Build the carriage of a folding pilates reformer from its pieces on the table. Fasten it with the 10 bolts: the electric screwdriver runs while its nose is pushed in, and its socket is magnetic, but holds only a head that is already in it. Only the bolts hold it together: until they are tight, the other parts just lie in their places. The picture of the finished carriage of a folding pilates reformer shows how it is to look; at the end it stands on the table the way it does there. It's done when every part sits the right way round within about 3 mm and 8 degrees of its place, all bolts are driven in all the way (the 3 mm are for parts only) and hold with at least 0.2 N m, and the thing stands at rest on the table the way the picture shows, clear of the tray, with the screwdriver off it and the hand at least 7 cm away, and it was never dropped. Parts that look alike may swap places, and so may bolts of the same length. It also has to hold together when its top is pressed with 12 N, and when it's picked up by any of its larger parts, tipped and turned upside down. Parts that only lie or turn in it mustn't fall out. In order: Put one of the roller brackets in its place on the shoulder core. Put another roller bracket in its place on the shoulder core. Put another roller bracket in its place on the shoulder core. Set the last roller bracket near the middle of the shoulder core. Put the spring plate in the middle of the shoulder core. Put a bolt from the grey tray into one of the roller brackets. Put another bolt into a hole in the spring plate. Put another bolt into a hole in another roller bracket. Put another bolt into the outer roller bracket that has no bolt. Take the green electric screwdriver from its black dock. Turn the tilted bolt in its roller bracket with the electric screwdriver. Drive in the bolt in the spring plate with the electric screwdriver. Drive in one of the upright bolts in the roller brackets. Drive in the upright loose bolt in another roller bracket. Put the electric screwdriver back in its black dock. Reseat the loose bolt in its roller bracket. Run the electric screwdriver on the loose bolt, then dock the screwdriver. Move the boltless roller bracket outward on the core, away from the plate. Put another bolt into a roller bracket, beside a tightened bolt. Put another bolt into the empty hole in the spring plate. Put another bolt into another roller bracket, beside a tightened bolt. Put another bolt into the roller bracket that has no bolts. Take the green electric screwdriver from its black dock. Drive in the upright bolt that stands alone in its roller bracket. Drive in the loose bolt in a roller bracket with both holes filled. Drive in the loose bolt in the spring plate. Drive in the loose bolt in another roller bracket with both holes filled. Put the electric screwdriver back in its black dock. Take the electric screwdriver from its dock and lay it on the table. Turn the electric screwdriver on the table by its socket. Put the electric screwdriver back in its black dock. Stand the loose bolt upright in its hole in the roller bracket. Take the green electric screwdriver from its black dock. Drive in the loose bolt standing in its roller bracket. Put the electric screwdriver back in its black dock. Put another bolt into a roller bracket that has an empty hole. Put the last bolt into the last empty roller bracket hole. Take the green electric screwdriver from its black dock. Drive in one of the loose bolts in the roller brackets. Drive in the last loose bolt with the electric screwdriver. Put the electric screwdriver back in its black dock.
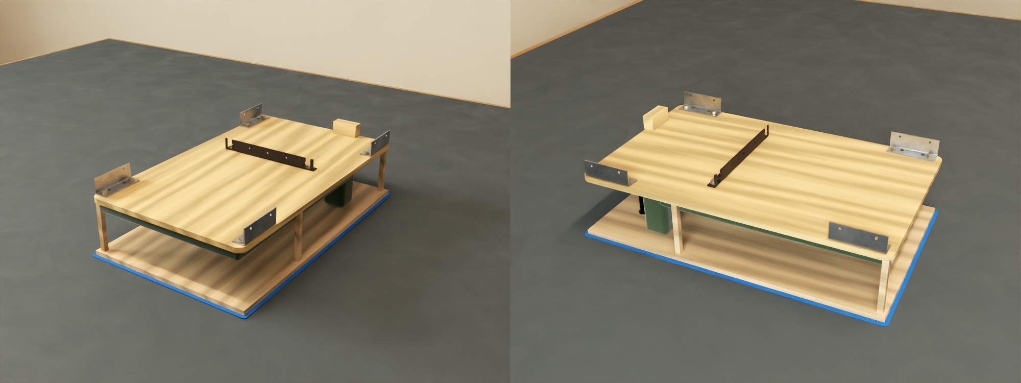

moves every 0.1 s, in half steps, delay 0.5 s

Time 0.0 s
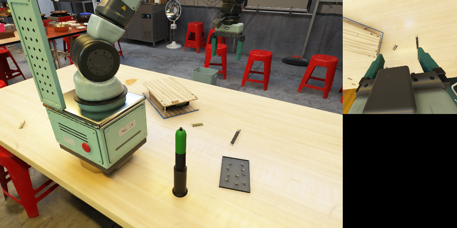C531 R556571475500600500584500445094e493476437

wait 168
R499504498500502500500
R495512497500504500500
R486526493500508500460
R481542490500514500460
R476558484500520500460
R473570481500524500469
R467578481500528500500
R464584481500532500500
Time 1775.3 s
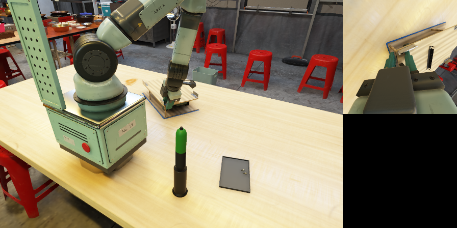C531 R495627480480589542463454580028e515496436

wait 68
R502498499
R502496499500500500495
hold
hold
hold
hold
hold
hold
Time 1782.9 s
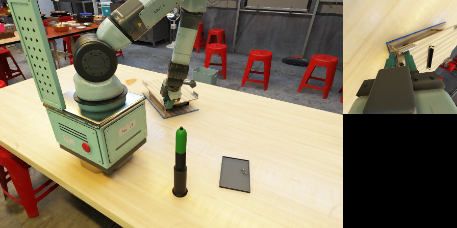C531 R495627479480589542463453580023e515496436

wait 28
R499500498500500500495
hold
R500500500
hold
hold
hold
hold
R501500502503500500500
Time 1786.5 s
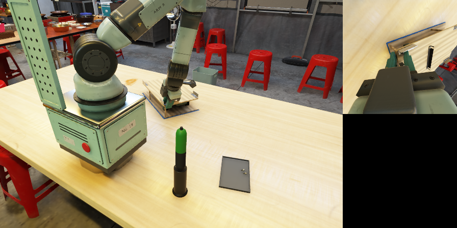C531 R495627479481589542463454580019e515496436

hold
hold
hold
hold
hold
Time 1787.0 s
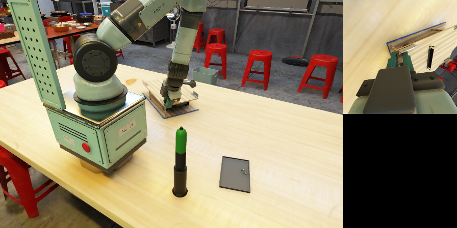C531 R495627479480588542463453580019e515496436

hold
hold
hold
hold
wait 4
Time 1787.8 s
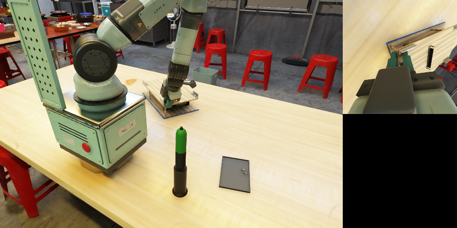C531 R495627479480588543463453580019e515496435

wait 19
R500500500500500500496
R500500500500500500506
hold
hold
hold
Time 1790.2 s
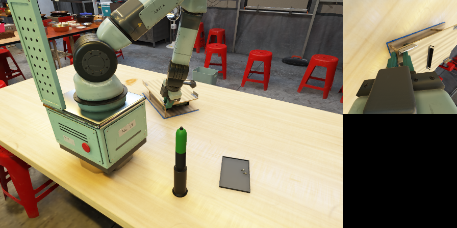C531 R495627479480588543463453580019e515496435

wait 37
R498500501500500500490
hold
hold
hold
hold
hold
R498500504503498500496
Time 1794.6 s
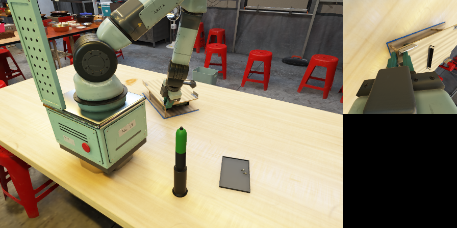C531 R495627479481589542463453581019e515496436

hold
hold
R498500504501500502507
hold
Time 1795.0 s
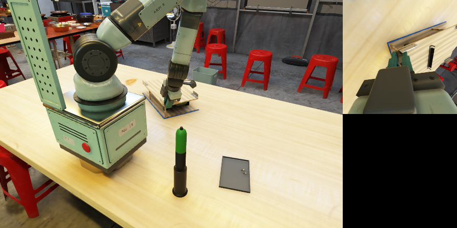C531 R495627479481589542463454581015e515496435

hold
hold
hold
hold
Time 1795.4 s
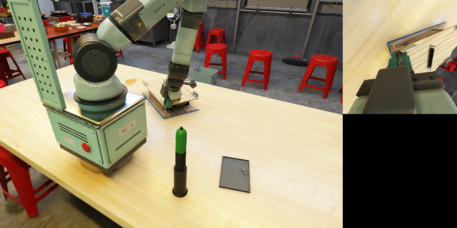C531 R495627479480589542463454580015e515496435

hold
hold
hold
hold
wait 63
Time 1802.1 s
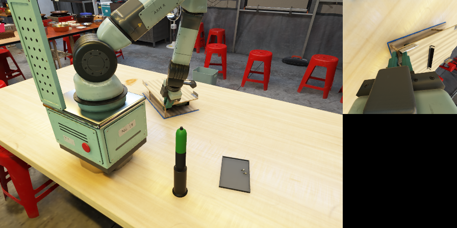C531 R495627479480589542463454580015e515496435

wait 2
R498500504502500499514
R498500504502500499503
R498500504503500500508
hold
R500498500500500500511
R500500500
R500500500
hold
R500498500500500500507
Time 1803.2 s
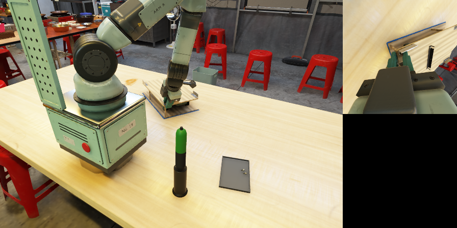C531 R495627479480588543463453580019e515496436

R500496497
R502492496
R503490495
R503490495
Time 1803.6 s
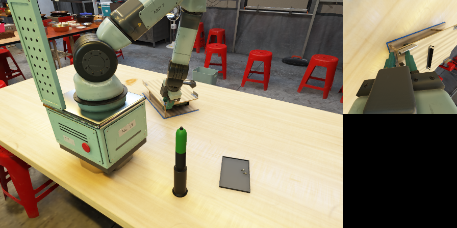C531 R495627479481588543463453580030e515496436

R502490496
hold
R502498499
hold
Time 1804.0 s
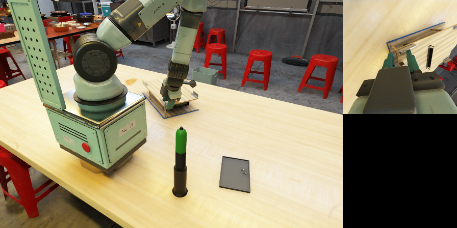C531 R495626479481588543463453580037e514495434

hold
hold
hold
hold
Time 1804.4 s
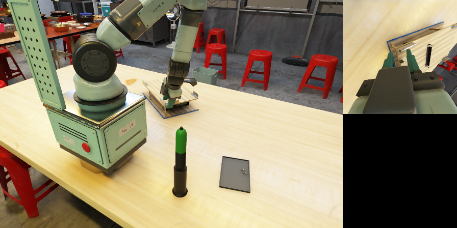C531 R495624478481588543463453580037e514494432

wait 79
R498500501500500500481
R498500501497500500500
R498500504493500498500
R500498506490500495500
R498498507489500494500
R498498504490500495500
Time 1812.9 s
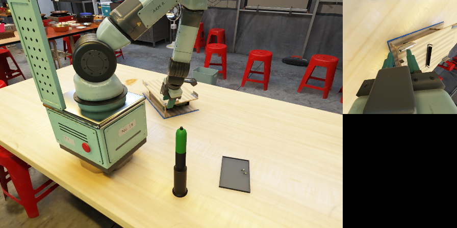C531 R495624478481588543463453580034e515494432

R500498503492500497500
R500500500
hold
hold
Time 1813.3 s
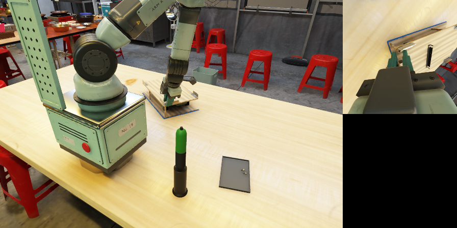C531 R495624479483591537462459583018e511492437

hold
hold
hold
hold
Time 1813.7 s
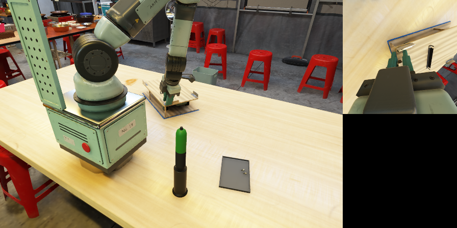C531 R495624479484593534461463584018e509491439

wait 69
R500502500
R500504500
R500504500
R500504500
hold
hold
hold
hold
hold
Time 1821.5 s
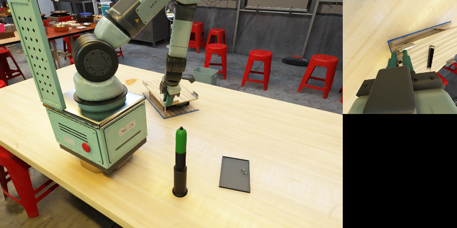C531 R495625479484593534461463584018e509491440

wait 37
R500502500
R500502500500500500497
hold
hold
R501500502500500500497
hold
hold
